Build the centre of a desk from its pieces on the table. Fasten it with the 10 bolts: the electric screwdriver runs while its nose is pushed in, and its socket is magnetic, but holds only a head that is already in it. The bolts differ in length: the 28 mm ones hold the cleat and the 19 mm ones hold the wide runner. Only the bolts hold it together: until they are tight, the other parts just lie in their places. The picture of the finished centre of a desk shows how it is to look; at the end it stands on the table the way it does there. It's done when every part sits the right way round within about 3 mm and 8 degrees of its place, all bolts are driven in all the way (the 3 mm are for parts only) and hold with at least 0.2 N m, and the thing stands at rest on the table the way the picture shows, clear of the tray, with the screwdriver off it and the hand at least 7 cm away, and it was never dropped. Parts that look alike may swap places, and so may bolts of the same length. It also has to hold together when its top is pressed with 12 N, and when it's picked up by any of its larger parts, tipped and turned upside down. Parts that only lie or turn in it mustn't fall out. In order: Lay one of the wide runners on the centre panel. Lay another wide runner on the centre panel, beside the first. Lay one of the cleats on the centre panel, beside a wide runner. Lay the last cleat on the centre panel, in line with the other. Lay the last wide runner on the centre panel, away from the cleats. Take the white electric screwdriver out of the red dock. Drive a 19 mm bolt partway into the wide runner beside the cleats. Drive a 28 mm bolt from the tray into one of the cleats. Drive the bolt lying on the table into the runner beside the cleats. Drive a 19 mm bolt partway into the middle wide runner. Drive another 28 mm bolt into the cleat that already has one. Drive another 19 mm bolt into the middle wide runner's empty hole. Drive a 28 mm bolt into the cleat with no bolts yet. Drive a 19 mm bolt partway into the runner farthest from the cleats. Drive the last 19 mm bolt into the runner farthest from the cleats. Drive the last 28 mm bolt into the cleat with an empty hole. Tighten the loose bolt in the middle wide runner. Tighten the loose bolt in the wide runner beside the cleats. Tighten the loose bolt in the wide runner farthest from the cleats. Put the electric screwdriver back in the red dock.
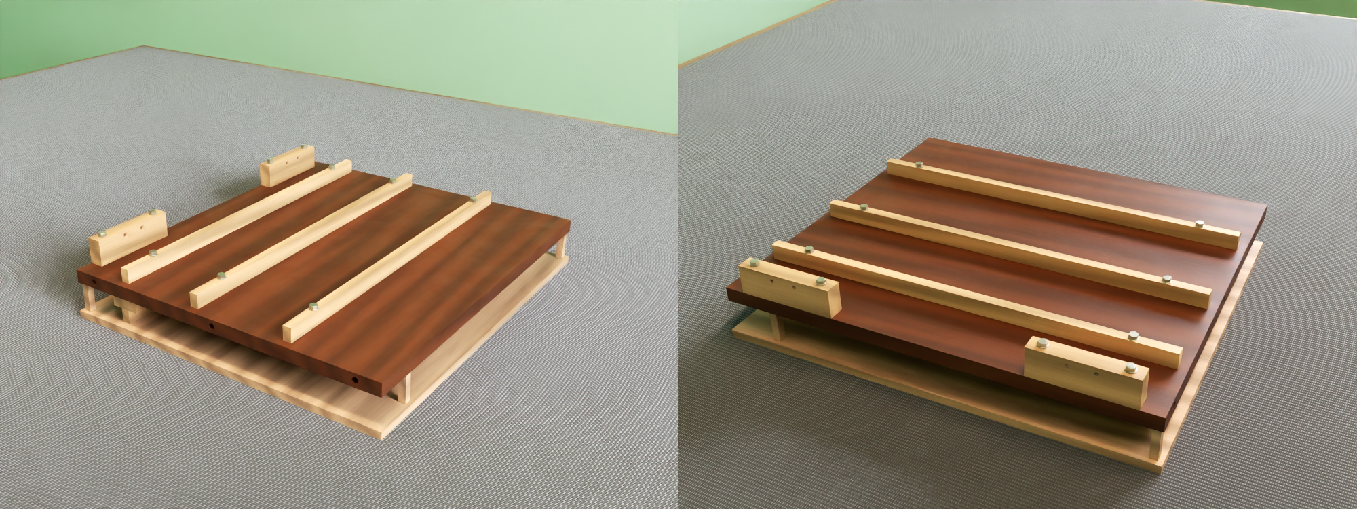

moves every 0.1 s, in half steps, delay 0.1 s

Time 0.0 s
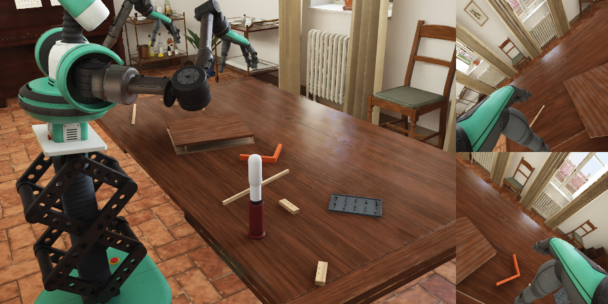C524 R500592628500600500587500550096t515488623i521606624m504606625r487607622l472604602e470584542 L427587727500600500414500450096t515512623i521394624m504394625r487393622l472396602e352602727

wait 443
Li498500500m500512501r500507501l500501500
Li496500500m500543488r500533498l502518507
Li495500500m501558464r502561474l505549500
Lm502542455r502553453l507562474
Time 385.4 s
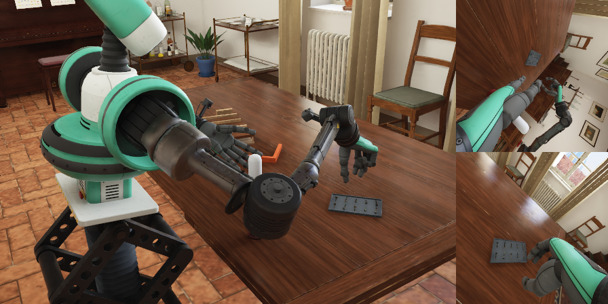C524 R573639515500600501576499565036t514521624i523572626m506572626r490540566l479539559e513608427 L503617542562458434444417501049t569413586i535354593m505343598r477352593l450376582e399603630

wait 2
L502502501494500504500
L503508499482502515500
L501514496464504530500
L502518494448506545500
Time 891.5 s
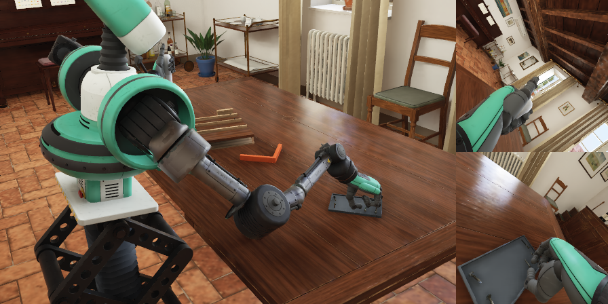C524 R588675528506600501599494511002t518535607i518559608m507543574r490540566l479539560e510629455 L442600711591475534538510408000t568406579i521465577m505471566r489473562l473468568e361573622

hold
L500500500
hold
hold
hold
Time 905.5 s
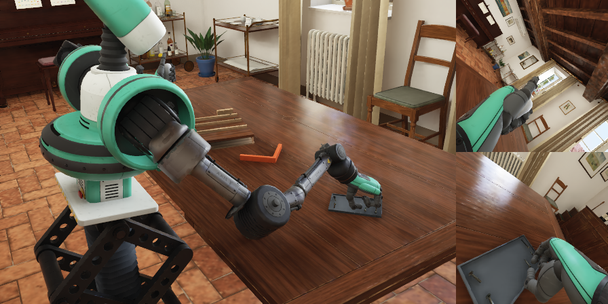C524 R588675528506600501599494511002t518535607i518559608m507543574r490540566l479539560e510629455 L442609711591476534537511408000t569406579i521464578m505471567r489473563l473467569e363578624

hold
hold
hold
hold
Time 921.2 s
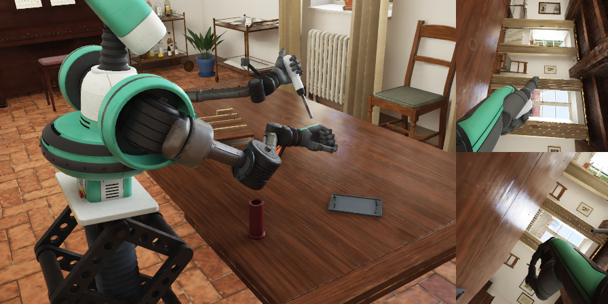C524 R578649578589517459540514591000t518541606i519553607m507545563r490543556l478542551e509620495 L558584631581443510487465407000t568406579i521465577m505471566r489473562l474468568e435613615

R488488534474480484500 L523494483496502499500
R488486534473480486500 L509498493
R490484533473480486500
R493484531472482484500
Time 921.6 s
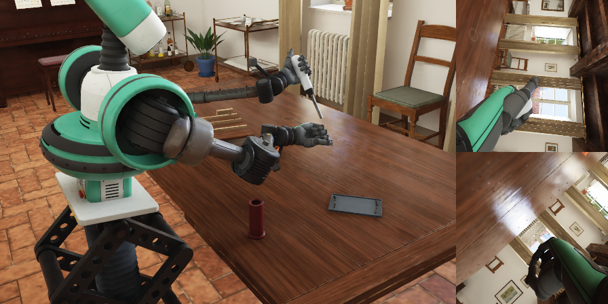C524 R576646586596499471529528592000t518541606i519553607m507545563r490543556l478542551e509618498 L563583628580441510485463408000t568406579i521465577m505471566r489473562l474468568e441613611

R490486533472480484500
R490486533474480484500
R494486530477482488500
R496490524483486490500 L501502498
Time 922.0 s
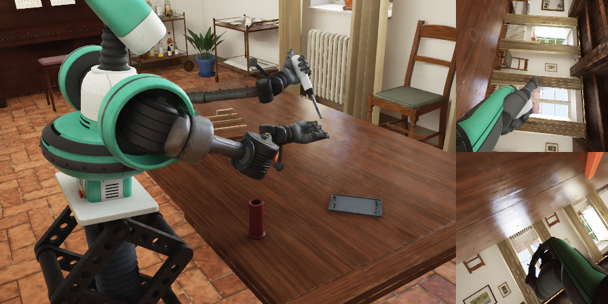C524 R575643593597483486520543588000t518541606i519553607m507545563r490543556l478542551e509616500 L563583628580441510485463408000t568406579i521465577m505471566r489473562l474468568e441613611

R497494516487490493500 L503508492
R497496508493494495500 L504514489
R499496502 L505516487
R500498500498500499500 L507518487e506502494
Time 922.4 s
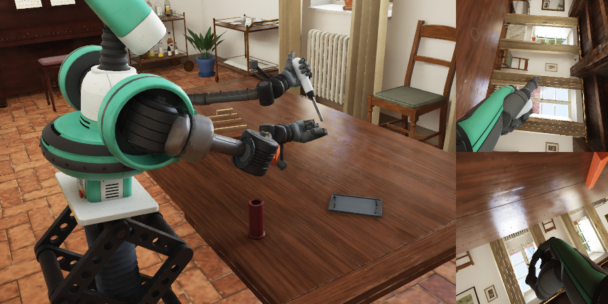C524 R574642597597478494517549585000t518541606i519553607m507545563r490543556l478542551e509615501 L564586626580441510485463408000t569406579i521465577m505471566r489473562l474468568e442613610

Re503492503 L507514487
R498498499 L503506491
hold
hold
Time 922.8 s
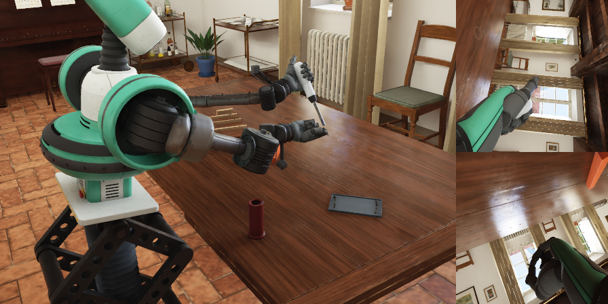C524 R574641597597477494517550585000t518541606i519553607m507545563r490543556l478542551e510614502 L565589624580441510485463408000t568406579i521465577m505471566r489473562l474468568e443614609

hold
L500498500
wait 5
Rt502515491
hold
hold
Ri503485488
hold
hold
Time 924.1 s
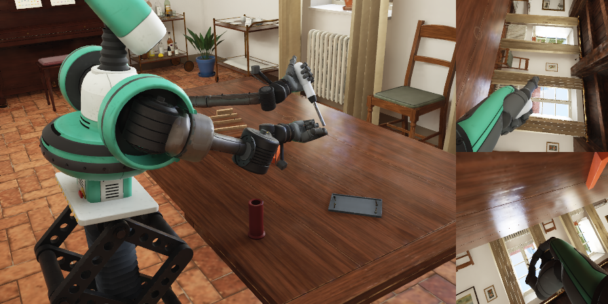C524 R574641597597478493517550585000t518541606i519553608m507545563r490543556l478542551e510614502 L565589624580441510485463408000t568406579i521465577m505471566r489473562l474468568e443614609

hold
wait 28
R497496501
R497492503
R497490503
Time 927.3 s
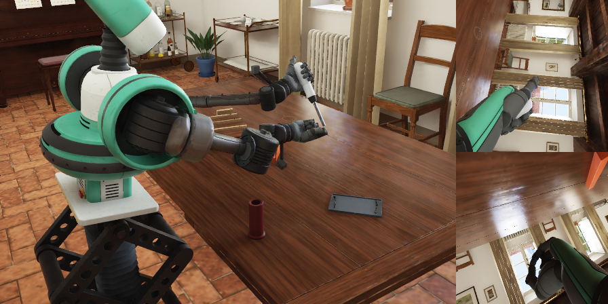C524 R574641597597478493517550585000t518541606i519553608m507545563r490543556l478542551e509614502 L565589624580441510485463408000t568406579i521465577m505471566r489473562l474468568e443614609

R497490503
R499492504
R499494504
R496494499
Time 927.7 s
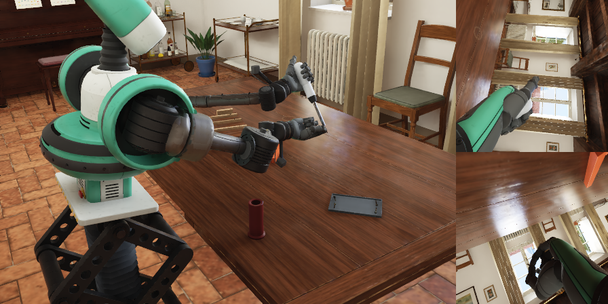C524 R574640598597478493517550585000t518541606i519553608m507545563r490543556l478542551e509613502 L565589624580441510485463408000t568406579i521465577m505471566r489473562l474468568e443614609

R495496496
R499496497
R502498501
hold
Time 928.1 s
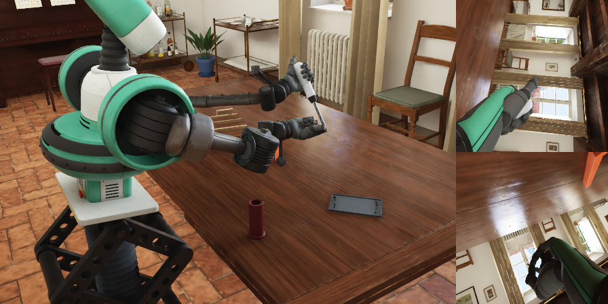C524 R574639598597478494517550585000t518541606i519553608m507545563r490543556l478542551e510613502 L565589624580441510485463408000t568406579i521465577m505471566r489473562l474468568e443614609

R495500502
R496498501
R499496497
R503496497
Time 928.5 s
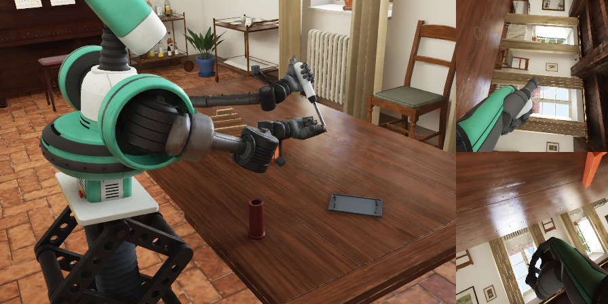C524 R573639598597478494517550585000t518541606i519553608m507545563r490543556l478542551e509613502 L565589624580441510485463408000t568406579i521465577m505471566r489473562l474468568e443614609

R502498501
hold
R496498499
hold
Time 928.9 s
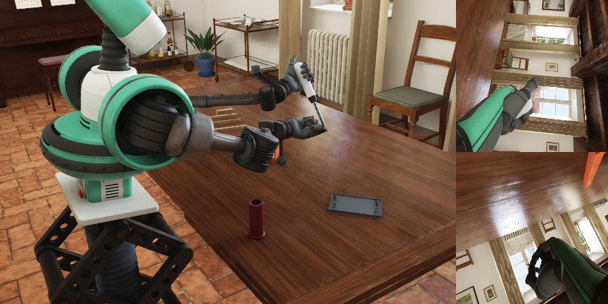C524 R574639598597478493517550585000t518541606i519553608m507545563r490543556l478542551e510613502 L565589624580441510485463408000t568406579i521465577m505471566r489473562l474468568e443614609

R501496496
R502498501
R499500504
R495500502
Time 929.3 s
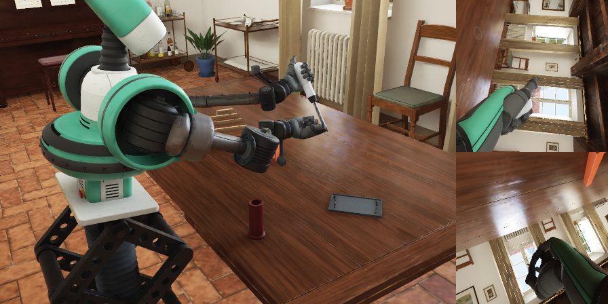C524 R574639598597478493517550585000t518541606i519553608m507545563r490543556l478542551e510613502 L565589624580441510485463408000t569406579i521465577m505471566r489473562l474468568e443614609

R496496499
R498496499
hold
R499498502
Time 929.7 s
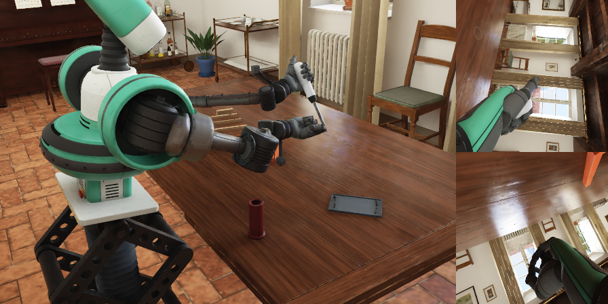C524 R573639598597478493517550585000t518541606i519553608m507545563r490543556l478542551e510613502 L565589624580441510485463408000t569406579i521465577m505471566r489473562l474468568e443614609

hold
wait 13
R497496501
R497494501 L499498497500502500500
R497494501496490505500 L498496495503510492500
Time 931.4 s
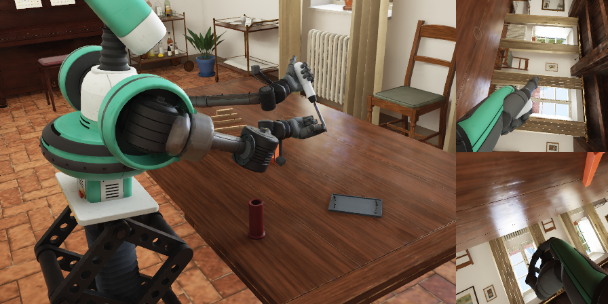C524 R573639598597478493517550585000t518541606i519553608m507545563r490543556l478542551e509613503 L565589624580441510485464408000t569406579i521465577m505471566r489473562l474468568e443614609

R498494499492478512500t501514491 L497496490507520486500
R499494497490472517500 L495496490510526484500
R499494497490472517500 L495496490510528483500
R499496497490472517500 L493496491510528483500
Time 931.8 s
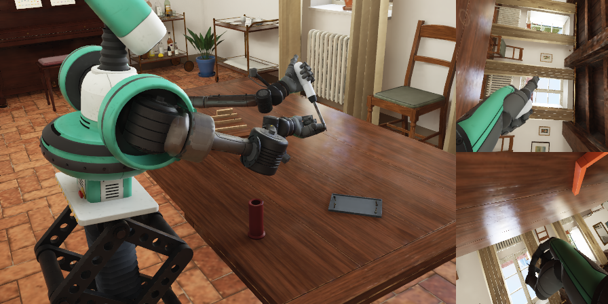C524 R573638599599486510499556583000t518541606i519553608m507545563r490543556l478542551e514612496 L564588622575434494468471410000t569406579i521465577m505471566r489473562l474468568e440614611

R499496497488472517500 L493498491510528483500
R499494497488472517500 L491496490510528483500e496484511
R501492498490474517500 L491498490510526483500
R500492500493484513500 L494498494506518489500
